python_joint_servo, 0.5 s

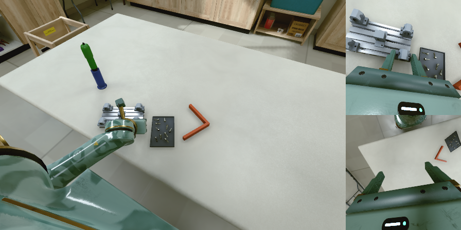R joints 134 45 -91 113 -101 128 -154, 369 -183 467, 1 0 -100, 0 100 0, 110. L joints -12 29 -8 123 12 -82 -100, 402 366 45, 61 35 -71, 50 -87 0, 42. Torso joints 334. Base. Camera 132 38 603, 53 31 -79, 50 -87 0
right.servo_j([2.336, 0.780, -1.584, 1.971, -1.767, 2.230, -2.683])
right.gripper.move(0.110)
left.servo_j([-0.207, 0.510, -0.146, 2.145, 0.206, -1.438, -1.742])
left.gripper.move(0.042)
torso.move(0.334)
base.move(0.000, 0.000, 0.000)

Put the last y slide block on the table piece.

left.servo_j([-0.202, 0.502, -0.164, 2.107, 0.158, -1.399, -1.725])
left.gripper.move(0.031)
